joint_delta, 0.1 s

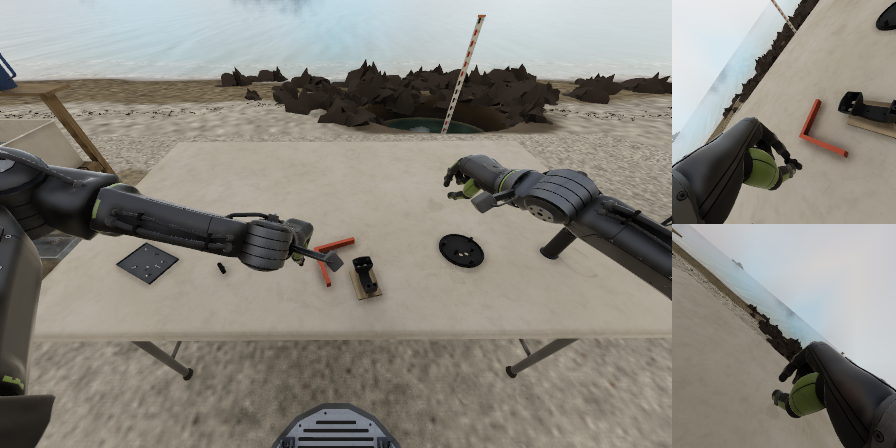R joints 55 69 -50 115 44 -43 40, 562 -273 242, 48 13 -87, 84 22 50, 5, tips 15 33 124, 16 62 125, 6 44 74, -10 41 66, -21 39 59. L joints 102 33 -114 126 42 -73 90, 449 83 132, 13 11 -99, -96 25 -10, 1, tips 16 -36 125, 16 -59 126, 6 -44 70, -10 -41 62, -22 -40 56. Torso joints 372. Base. Head 0 45. Camera 104 -1 583, 71 0 -71, 0 -100 0

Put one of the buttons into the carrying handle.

R498500500500498501501501t500500500i499500500m500500500r500500499l500500500 L510508480488470622392499t501495499i501504499m500500500l500500500 T501 B500500500
